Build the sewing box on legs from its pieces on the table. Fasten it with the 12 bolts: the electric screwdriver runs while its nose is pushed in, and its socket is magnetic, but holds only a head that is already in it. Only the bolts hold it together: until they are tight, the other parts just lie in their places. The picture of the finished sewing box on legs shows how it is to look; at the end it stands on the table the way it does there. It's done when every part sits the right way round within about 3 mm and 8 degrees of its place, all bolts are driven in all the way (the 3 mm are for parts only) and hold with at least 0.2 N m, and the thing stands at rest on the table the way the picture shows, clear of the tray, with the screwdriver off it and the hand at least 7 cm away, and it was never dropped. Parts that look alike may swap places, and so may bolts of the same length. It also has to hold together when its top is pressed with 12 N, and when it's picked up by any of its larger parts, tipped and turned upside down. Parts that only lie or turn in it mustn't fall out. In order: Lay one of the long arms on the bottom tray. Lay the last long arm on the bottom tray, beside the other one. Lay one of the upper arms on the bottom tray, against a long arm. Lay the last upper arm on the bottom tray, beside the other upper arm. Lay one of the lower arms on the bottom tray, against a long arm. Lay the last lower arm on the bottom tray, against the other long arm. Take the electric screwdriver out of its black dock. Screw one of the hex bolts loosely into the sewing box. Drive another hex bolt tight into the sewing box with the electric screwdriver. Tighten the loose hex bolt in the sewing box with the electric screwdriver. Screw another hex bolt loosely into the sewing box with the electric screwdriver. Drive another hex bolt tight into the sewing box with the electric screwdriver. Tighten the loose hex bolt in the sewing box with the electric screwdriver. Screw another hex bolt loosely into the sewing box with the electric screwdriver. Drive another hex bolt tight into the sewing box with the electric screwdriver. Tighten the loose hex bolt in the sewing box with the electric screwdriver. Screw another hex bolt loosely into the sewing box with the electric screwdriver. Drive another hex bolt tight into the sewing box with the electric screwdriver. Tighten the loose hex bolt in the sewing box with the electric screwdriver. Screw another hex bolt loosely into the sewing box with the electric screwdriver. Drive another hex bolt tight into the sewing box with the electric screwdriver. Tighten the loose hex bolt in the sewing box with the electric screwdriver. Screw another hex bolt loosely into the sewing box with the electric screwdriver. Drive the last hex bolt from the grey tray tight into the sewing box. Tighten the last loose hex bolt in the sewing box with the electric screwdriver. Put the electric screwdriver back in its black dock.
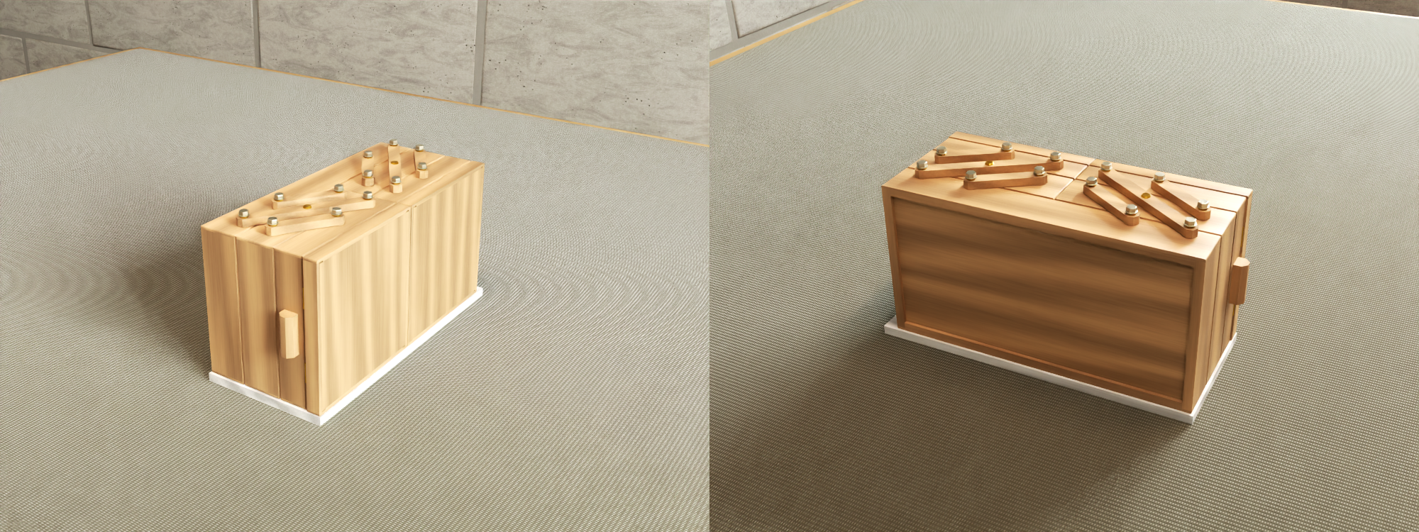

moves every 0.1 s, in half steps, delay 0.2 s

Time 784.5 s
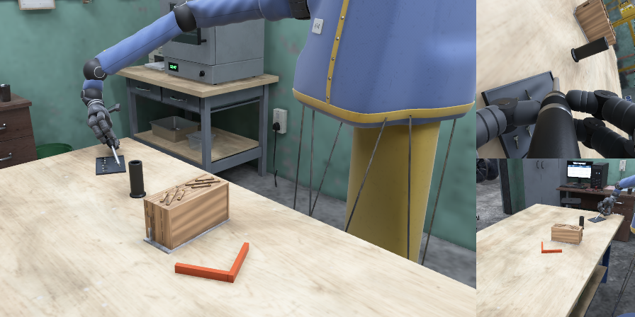C522 R389631620543543420475421444016t500476659i515518659m485512659e449533728

hold
hold
Rt500513493
hold
hold
